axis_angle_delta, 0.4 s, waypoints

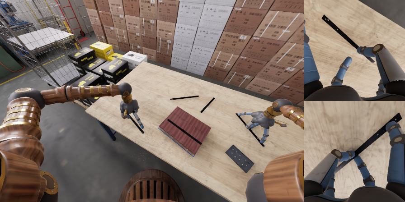R 514 -785 18, 0 0 -100, -20 98 0, 3, tips 0 -11 178, 116 0 177, 0 12 178, -120 0 176. L 582 159 89, 0 0 -100, -64 77 0, 28, tips 0 24 179, 145 0 158, 0 -24 179, -146 0 157. Base. Head 0 50. Camera 113 -3 828, 64 0 -77, 0 -100 0

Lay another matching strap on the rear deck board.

right position: 0.2 2.3 4.2; rotation: -0.01 -0.06 -1.00 6.4; gripper: 0.0; thumb: 0.0 0.9 -0.5; index: 0.0 0.0 0.0; middle: 0.0 -1.5 -0.9; ring: 0.1 0.0 0.0
left position: 0.0 0.0 0.0; gripper: 2.8; thumb: 0.0 0.0 0.0; index: 0.0 0.0 0.0; middle: 0.0 0.0 0.0; ring: 0.0 0.0 0.0
base: 0.0 0.0 0.0
head: -0.2 0.1
